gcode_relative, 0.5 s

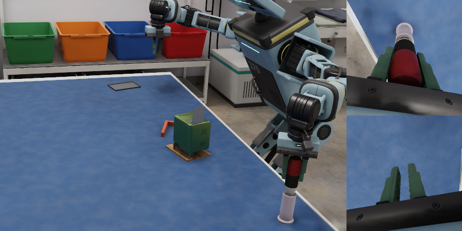R 499 -299 241, 0 -1 -100, -100 0 0, 14. L 389 767 150, 0 0 -100, 86 -51 0, 37. Base. Camera 1116 1819 807, -30 -88 -37, -95 30 5

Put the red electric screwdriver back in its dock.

T2 G91 G1 X0.4 Y0.0 Z-4.7 A0.0 B0.0 C0.0 S0.4
